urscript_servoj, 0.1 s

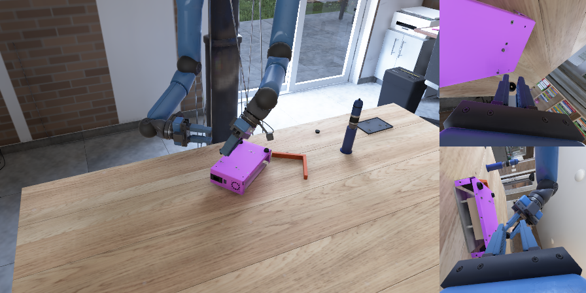R joints 50 -2 73 85 -105 -20, 405 -269 906, 56 83 0, 0 0 100, 32. L joints -37 24 65 34 -62 -115, 491 -235 883, 7 -67 -74, 58 -58 57, 19. Torso joints 745. Base. Camera 1356 -606 1547, -77 31 -56, 37 93 0
servoj([0.8690, -0.0409, 1.2790, 1.4781, -1.8310, -0.3453]) # right
rq_move(169) # right
servoj([-0.6503, 0.4167, 1.1324, 0.5937, -1.0766, -2.0000]) # left
rq_move(205) # left
set_torso([0.745])
set_base([0.000, 0.000, 0.0000])

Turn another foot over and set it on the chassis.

servoj([0.8729, -0.0388, 1.2764, 1.4769, -1.8344, -0.3457]) # right
servoj([-0.6939, 0.3696, 1.1603, 0.4776, -0.8430, -2.1167]) # left
rq_move(254) # left
set_base([0.000, 0.000, 0.0003])
